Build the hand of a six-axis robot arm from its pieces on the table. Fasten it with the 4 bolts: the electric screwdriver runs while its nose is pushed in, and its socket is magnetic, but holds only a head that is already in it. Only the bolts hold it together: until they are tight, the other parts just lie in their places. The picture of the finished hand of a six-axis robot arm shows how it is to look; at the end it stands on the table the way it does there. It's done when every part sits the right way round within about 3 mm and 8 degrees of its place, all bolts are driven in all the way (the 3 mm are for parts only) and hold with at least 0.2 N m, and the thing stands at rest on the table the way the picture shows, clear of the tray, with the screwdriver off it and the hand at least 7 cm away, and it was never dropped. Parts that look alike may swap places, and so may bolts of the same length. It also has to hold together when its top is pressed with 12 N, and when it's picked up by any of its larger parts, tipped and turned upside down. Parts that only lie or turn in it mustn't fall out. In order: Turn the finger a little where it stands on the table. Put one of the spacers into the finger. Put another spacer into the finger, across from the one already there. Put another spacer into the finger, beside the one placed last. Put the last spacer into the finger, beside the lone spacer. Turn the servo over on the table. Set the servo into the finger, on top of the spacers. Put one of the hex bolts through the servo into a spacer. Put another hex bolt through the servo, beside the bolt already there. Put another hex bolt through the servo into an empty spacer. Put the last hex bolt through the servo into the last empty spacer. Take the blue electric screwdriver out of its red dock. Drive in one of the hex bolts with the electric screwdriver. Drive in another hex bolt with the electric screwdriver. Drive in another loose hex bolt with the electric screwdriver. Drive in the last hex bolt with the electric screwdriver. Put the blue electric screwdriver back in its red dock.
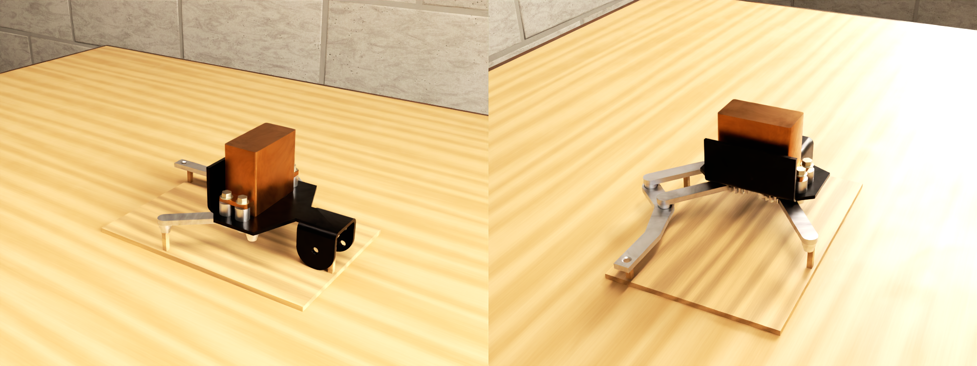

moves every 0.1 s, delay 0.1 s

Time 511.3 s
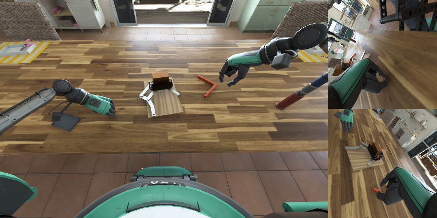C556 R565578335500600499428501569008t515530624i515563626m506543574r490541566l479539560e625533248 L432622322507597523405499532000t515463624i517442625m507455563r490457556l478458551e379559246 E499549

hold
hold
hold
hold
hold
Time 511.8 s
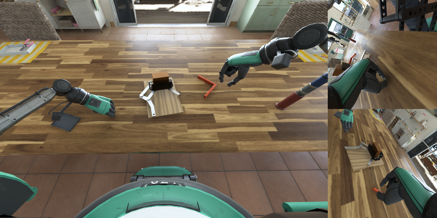C556 R565578335500600499428501569008t515530624i515563626m506543574r490541566l479539560e625533248 L432622322507597523405499532000t515463624i517442625m507455563r490457556l478458551e379559246 E499549

L500500500
Lt501494498i500506498
Lt500499500i500501500
Lt500501500i500499500
Lt500501500i500498500
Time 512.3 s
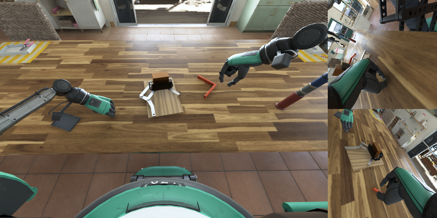C556 R565578335500600499428501569008t515530624i515563626m506543574r490541566l479539560e625533248 L432622322507597523405499532001t515464624i516442625m507455563r490457556l478458551e379559246 E499549

Lt500502500i500498500
Lt500502500i500498500
Lt500502500i500498500
Li500498500
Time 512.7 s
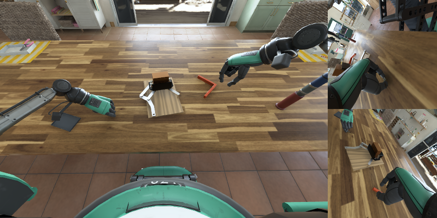C556 R565578335500600499428501569008t515530624i515563626m506543574r490541566l479539560e625533247 L432622322507597523405499532004t515466624i516440625m507455563r490457556l478458551e379559246 E499549

Li500498500
Li500498500
Li500499500
hold
hold
Li500501500
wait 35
R495501499501498500500 L500497500
R485502498502496500500 L500491500
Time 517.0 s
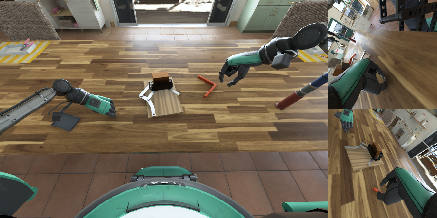C556 R565578335500600499428501569008t515530624i515563626m506543574r490541566l479539560e625533247 L432622322507597523405499532005t515467624i516438625m507455563r490457556l478458551e379559246 E499549

R472505496504492500500 L499483500t500502500m500501504r500501502l500501501
R460508495506488500500 L498474500i499500500m500500506r500502506l500502505
R451510494507485500500 L490470501500496500500i499499500m500501504r500501504l500501504
R447511493507483500500 L476469502498490499500m500502504r500503504l501502503
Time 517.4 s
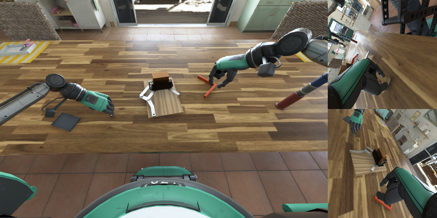C556 R552580334500600505419497559008t515530624i515563626m506543574r490541566l479539560e624535251 L432614322507597523405499531007t514469624i516438625m507456568r490459560l478460554e378557246 E499549

R446511492508483500500 L463472503497485499500m500501504r500502504l501501504
R446510492508483500500 L455476504496482499500m500501504
R446510492508483500500e483512528 L452480505496481499500l500500503
R447511493508483500500 L450481506495480499500m500499502r500499502
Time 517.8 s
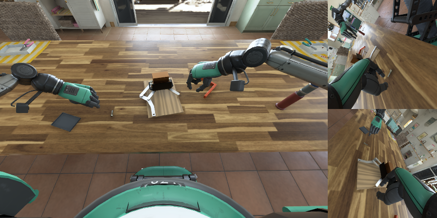C556 R530585332498599516407492537008t515530624i515563626m506543574r490541566l479539560e619540261 L417603324503598520401501510006t514469624i516437625m507458572r490461564l479461558e373546241 E499549

R447511494508483500500 L449480506495480499500
R446512493508483500500 L450480505496481499500
R446511493508483501500 L450480505496481499500
R446511493508484501500e469512528 L450481504496481499500
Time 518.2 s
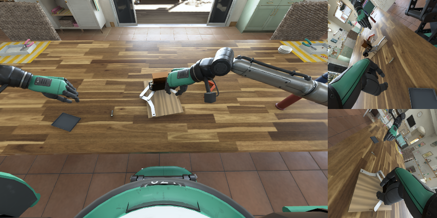C556 R508589330494597525401490513008t515530624i515563626m506543574r490541566l479539560e610546274 L396595326500599514402503483007t515469624i516437625m507457574r490460566l479461559e371535238 E499549

R446511493508484500500 L450481504496480499500
R446511493508483500500 L450480504496481499500
R446511492508483500500 L450480505495481499500
R447512492508483501500 L450481505495481499500
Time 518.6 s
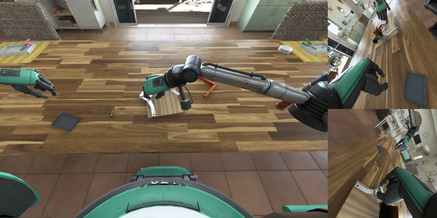C556 R486594327487593533401490488008t515530624i515563626m506543574r490541566l479539560e596551285 L376587328499600508410503456007t515469624i516437625m507457574r490460566l479461559e371529237 E499549

R447512493508483501500 L451482505496481500500
R447512494508483500500 L452482505496482500500
R447511494508484500500e453504515 L460485504496485500500
R447510494508484500500 L471489503497489500500
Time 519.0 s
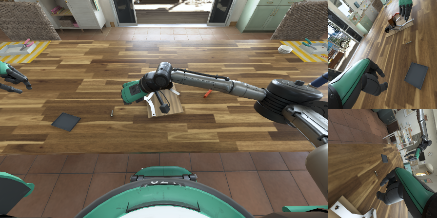C556 R463599325478590539407493464008t515530624i515563626m506543574r490541566l479539560e578556293 L356580330500600502425501434007t514469624i516437625m507457574r490460566l479461559e372537241 E499549

R447510494508483501500 L483494502498493501500
R447512494508483501500
R453518494507485500500
R462525495506488500500 L500499500
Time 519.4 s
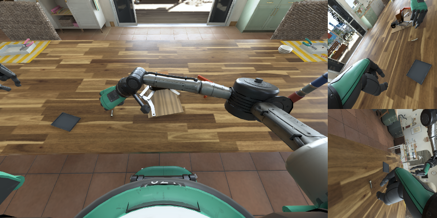C556 R441603323469585542418498443008t515530624i515563626m506543574r490541566l479539560e558557297 L350577331499600500431499428007t514469624i516437625m507457574r490460566l479461559e373540246 E499549

R476529496504492501500 L500499500
R490527498
R499519500
hold
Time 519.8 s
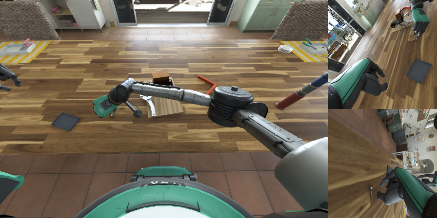C556 R432614322465583543424501435008t515530624i515563626m506543574r490541566l479539560e545562294 L350577331499600500430499428007t514469624i516437625m507457574r490460566l479461559e373540246 E499549

hold
hold
hold
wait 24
R501502500503501502500e504499501
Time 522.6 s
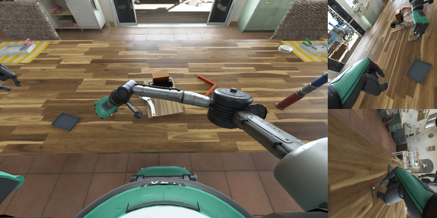C556 R432615322464583543424501435008t515530624i515563626m506543574r490541566l479539560e545563293 L350577331499600500430499428007t514469624i516437625m507457574r490460566l479461559e373540246 E499549

R501505499508502506500
R501509498514502511500
R501512497517503514500
R501513497515502512500
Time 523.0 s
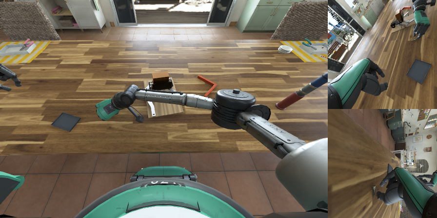C556 R432617322459575552422501437008t515530624i515563626m506543574r490541566l479539560e549565293 L350577331499600500430499428007t514469624i516437625m507457574r490460566l479461559e373540246 E499549

R501514497509501507500
R500510498
R500505500501500501500
hold
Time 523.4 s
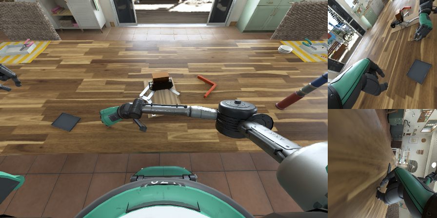C556 R432622321453562562421501439008t515530624i515563626m506543574r490541566l479539560e553571289 L350577331499600500430499428007t514469624i516437625m507457574r490460566l479461559e373540246 E499549

hold
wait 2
R500501500
R500502500
R500503500
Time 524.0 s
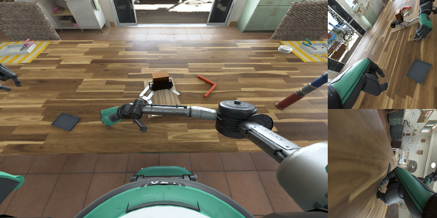C556 R432622322452562563421501439008t515530624i515563626m506543574r490541566l479539560e553571289 L350577331499600500430499428007t514469624i516437625m507457574r490460566l479461559e373540246 E499549

R500503500
R501503500
R500500500
hold
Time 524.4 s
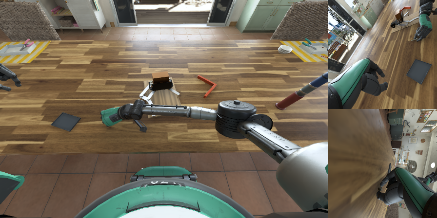C556 R432623322452562563421501439008t515530624i515563626m506543574r490541566l479539560e552572289 L350577331499600500430499428007t514469624i516437625m507457574r490460566l479461559e373540246 E499549

hold
hold
hold
Ri500500499
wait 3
Rt500503499i500499500
Rt501507498i501495499m500500498r500500498l500500498
Rt501510497i501492498m500500497r500500497l501500497
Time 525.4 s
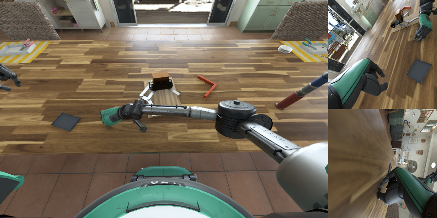C556 R432623322452562562421501439007t515531624i515563625m506543574r490541566l479539560e552572289 L350577331499600500430499428007t514469624i516437625m507457574r490460566l479461559e373540246 E499549

Rt501507498m500500497r500500497
Rt500502500i500498499m500500497r500500497l501501497
Rm500500497r500500497
Rt500501500i500499500m500500497r500500497l500500498
